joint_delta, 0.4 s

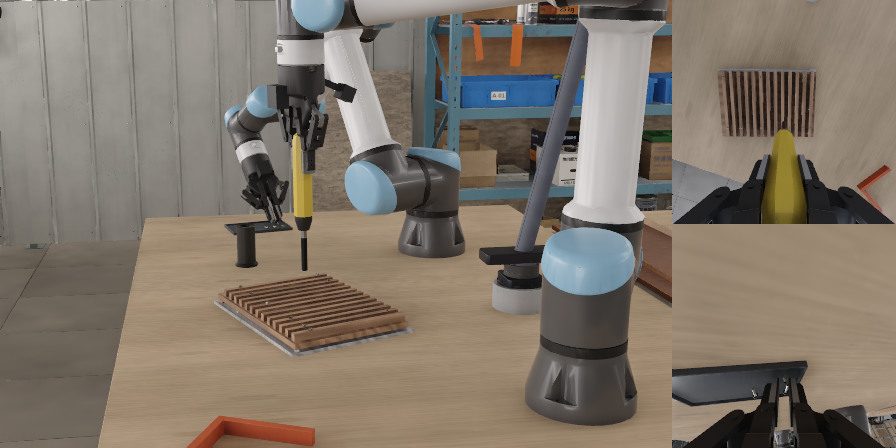R joints -62 28 102 92 88 -167, 389 -733 32, -26 56 -79, -95 -28 12, 11. L joints 30 -2 99 97 90 -128, 401 66 297, -1 -1 -100, -37 93 0, 29. Camera 569 1569 539, -14 -96 -23, -99 15 0

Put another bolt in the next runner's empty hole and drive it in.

R478488519517468436500 L500501497497501500491
